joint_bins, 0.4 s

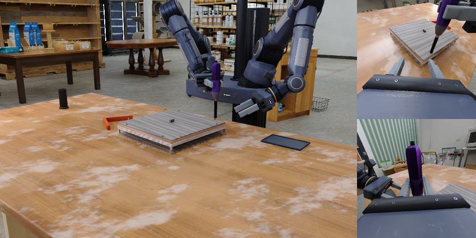R joints -23 65 11 114 -20 -69 -21, 466 190 195, 62 78 -1, 78 -62 -2, 30. L joints 42 38 -4 114 77 54 18, 448 290 100, 61 -65 -45, -73 -69 0, 64. Torso joints 504. Base. Camera 1568 931 431, -74 -62 -27, -64 76 0

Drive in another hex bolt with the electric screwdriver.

128 128 128 129 128 127 128 0 128 128 128 128 128 128 128 149 128 128 128 128
